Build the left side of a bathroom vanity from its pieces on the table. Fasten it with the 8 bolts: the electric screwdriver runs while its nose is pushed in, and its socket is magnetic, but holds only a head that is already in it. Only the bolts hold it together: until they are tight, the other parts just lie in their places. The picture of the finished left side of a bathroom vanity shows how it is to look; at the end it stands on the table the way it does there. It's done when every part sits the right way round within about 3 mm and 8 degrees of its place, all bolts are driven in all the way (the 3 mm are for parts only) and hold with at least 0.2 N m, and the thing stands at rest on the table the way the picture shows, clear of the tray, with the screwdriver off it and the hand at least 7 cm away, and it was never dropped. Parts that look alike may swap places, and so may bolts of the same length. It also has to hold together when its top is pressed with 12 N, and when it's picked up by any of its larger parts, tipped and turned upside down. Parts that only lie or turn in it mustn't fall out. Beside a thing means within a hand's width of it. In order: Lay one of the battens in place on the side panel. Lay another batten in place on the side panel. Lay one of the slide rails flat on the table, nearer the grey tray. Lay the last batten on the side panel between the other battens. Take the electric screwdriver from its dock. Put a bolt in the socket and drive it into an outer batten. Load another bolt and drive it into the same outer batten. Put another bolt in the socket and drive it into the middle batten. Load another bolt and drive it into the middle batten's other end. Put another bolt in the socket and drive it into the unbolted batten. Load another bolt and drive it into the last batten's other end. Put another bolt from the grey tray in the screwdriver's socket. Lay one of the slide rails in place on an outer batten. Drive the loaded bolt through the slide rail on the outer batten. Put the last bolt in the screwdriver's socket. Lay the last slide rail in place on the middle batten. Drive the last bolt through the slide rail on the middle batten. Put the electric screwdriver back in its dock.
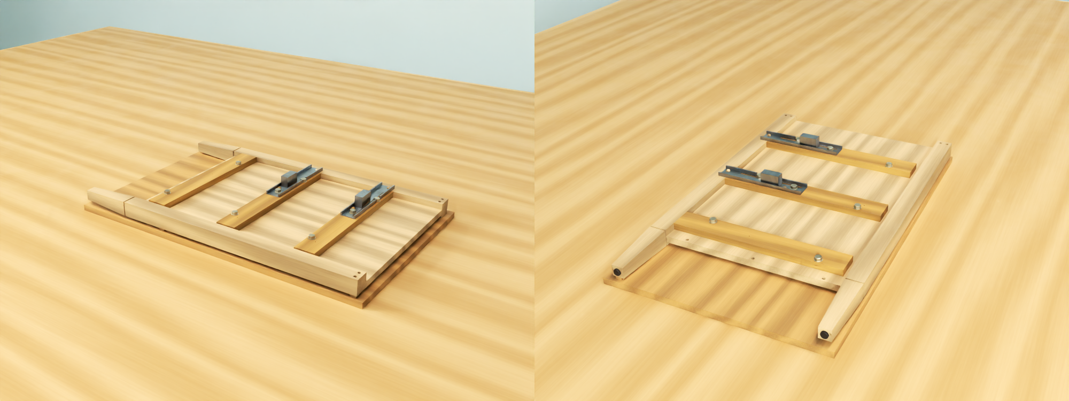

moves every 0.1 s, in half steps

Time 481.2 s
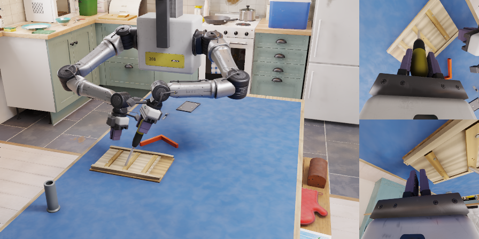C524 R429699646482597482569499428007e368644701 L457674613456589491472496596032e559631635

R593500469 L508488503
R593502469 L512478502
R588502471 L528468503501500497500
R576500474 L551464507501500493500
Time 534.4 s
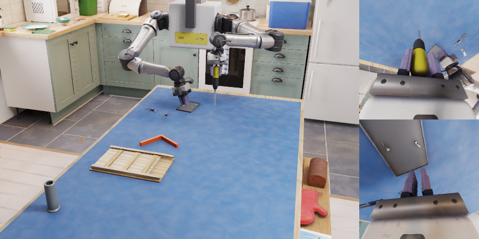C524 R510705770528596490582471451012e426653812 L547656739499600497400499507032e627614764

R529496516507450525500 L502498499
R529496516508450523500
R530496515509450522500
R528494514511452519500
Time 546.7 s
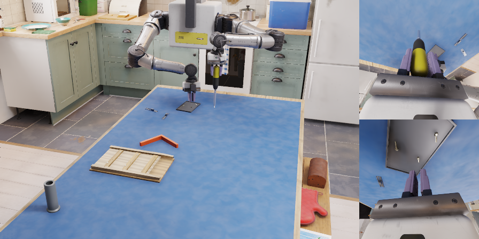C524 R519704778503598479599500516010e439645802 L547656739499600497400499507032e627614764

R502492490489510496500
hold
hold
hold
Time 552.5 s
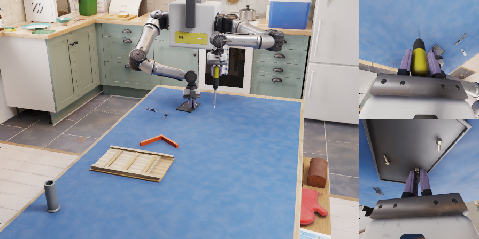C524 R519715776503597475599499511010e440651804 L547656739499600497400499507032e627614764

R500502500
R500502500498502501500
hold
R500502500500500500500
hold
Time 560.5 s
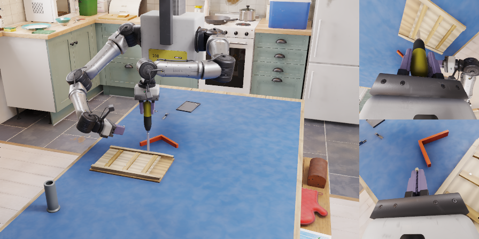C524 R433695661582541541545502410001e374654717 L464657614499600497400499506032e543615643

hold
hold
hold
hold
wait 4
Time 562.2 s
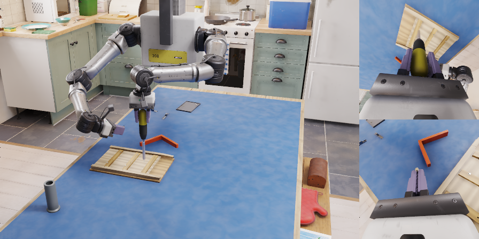C524 R433695661582541541545501410001e374654717 L460661601498600497400499506032e534616644

L497518488
L499512498
hold
hold
hold
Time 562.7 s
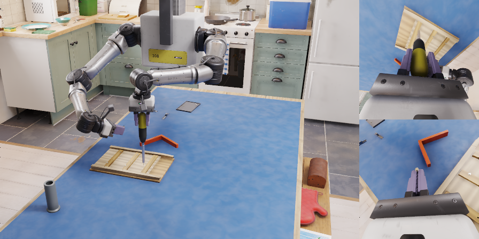C524 R433695661582541541545501410001e374654717 L460663600499600497400499506032e532617644

hold
hold
hold
hold
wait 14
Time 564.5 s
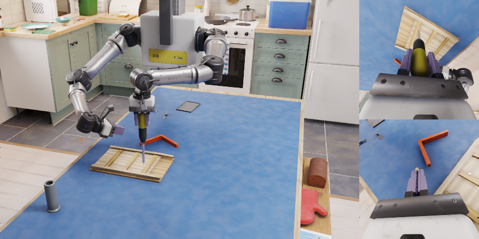C524 R433695661582541541545501410001e374654717 L460663600499600497400499506032e532617644

hold
hold
hold
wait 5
L501504497
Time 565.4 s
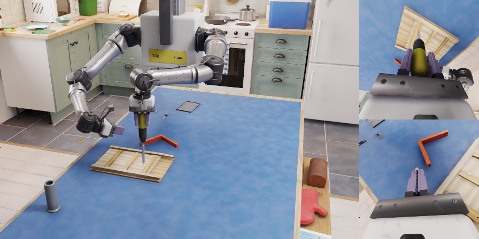C524 R433695661582541541545501410001e374654717 L460663600498600497400499506032e532617644

L501512497
L500516500
L500514500
L500510500
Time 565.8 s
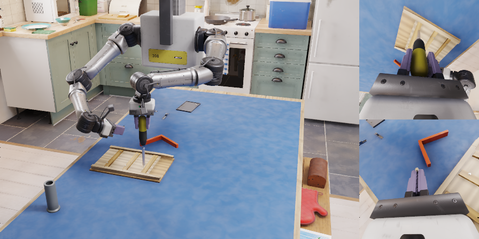C524 R433695661582541541545501410001e374654717 L460667600499600497400499506032e532619644

L502506499
L502504499
L500504500
L500504500
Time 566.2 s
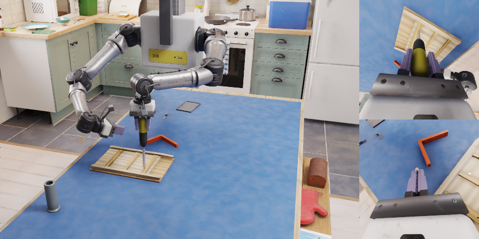C524 R433695661582541541545501410001e374654717 L460668600499600497400499506032e533620644

L499506498
hold
L500506500
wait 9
L500500500
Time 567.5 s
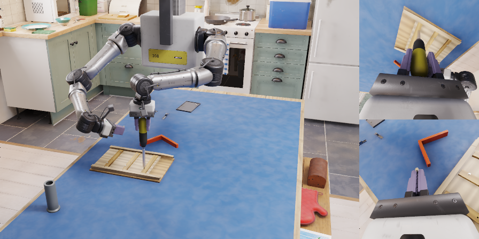C524 R433695661582541541545501410001e374654717 L460668600499600497400499506032e532620644

L498496501
L498496501
L498494501
hold
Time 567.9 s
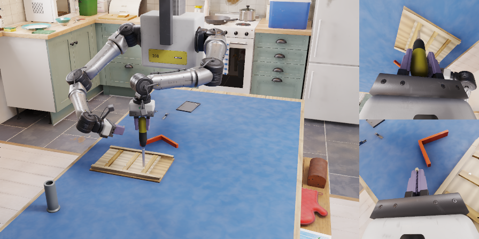C524 R433695661582541541545501410001e374654717 L460668600499600497400499506032e532620644

hold
L500500500
hold
L502500499
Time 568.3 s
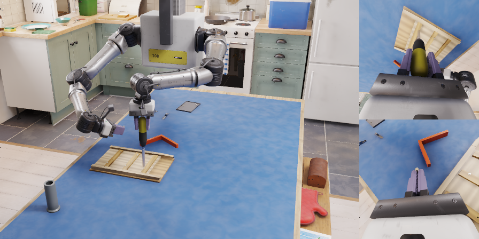C524 R433695661582541541545501410001e374654717 L460668600499600497400499506032e532620644

L502500499
L502502499
hold
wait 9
L500504500
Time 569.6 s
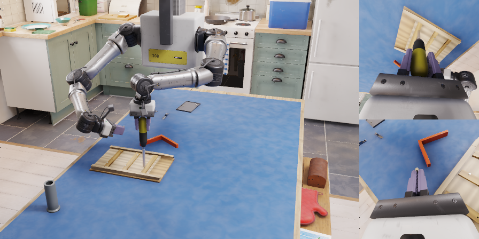C524 R433695661582541541545501410001e374654717 L460668600498600497400499506032e533620644

L499510498
L500514500
L500516500
L500516500
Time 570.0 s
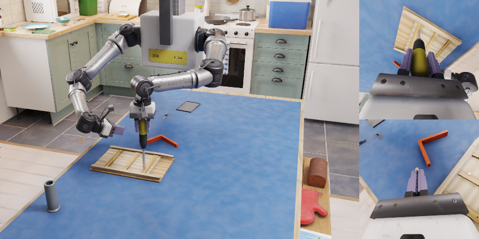C524 R433695661582541541545501410001e374654717 L460671600498600497400498506032e532621644

L500510500
L500508500
hold
hold
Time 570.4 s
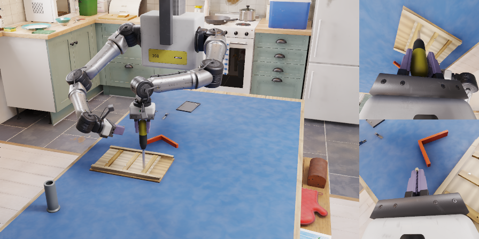C524 R433695661582541541545501410001e374654717 L460671600498600498400498506032e532621645

hold
hold
hold
L500508500
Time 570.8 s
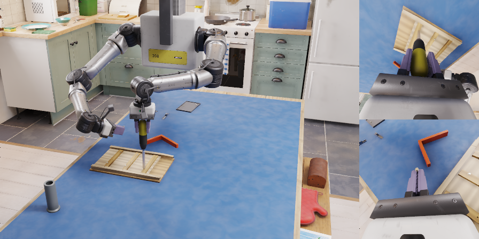C524 R433695661582541541545501410001e374654717 L460671600498600498400498506032e532621645

hold
Le500496500
hold
hold
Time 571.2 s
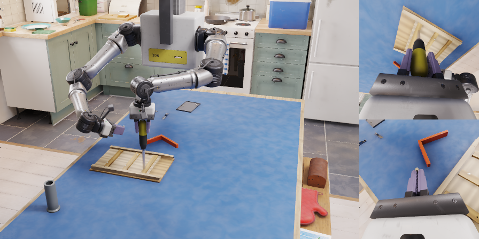C524 R433695661582541541545501410001e374654717 L460671600498600498400498506032e532621645

L501508502
hold
hold
hold
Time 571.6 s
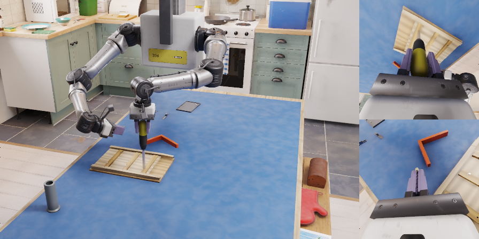C524 R433695661582541541545501410001e374654717 L460671600498600497400498506032e532621645

L500508500
hold
hold
hold
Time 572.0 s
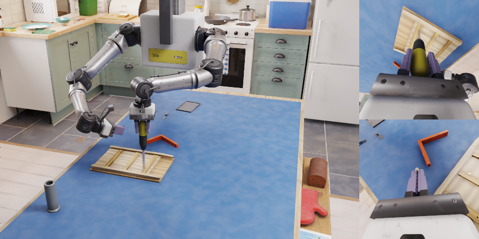C524 R433695661582541541545501410001e374654717 L460671600498600498400499506032e532621645

hold
hold
hold
hold
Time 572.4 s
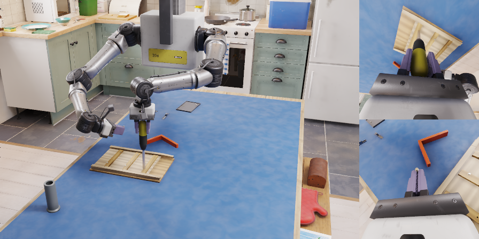C524 R433695661582541541545501410001e374654717 L460672600498600497400499506032e532621645

L500508500
hold
hold
hold
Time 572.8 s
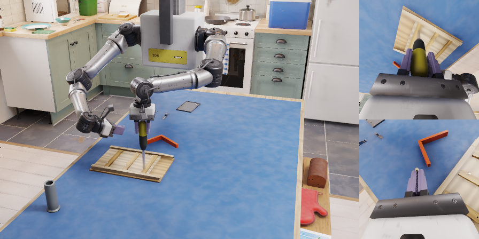C524 R433695661582541541545501410001e374654717 L460672600498600498400499506032e532621645

hold
hold
L500508500
hold
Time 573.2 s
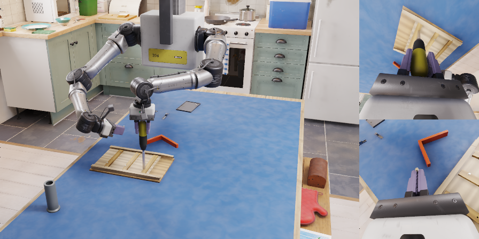C524 R433695661582541541545501410001e374654717 L460672600498600498400499506032e532621645

hold
hold
hold
hold
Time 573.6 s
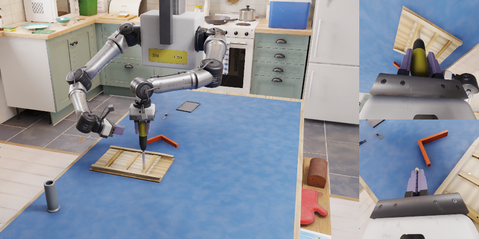C524 R433695661582541541545501410001e374654717 L460672600498600498400499506032e532621645

hold
L502508499
hold
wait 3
L501508502
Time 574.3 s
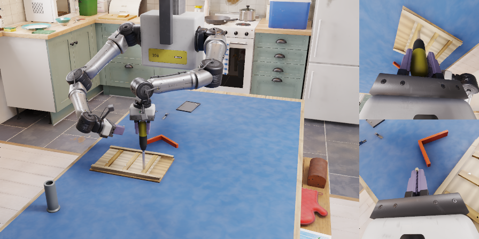C524 R433695661582541541545501410001e374654717 L460672600498600498400498506032e532621645

hold
hold
hold
hold
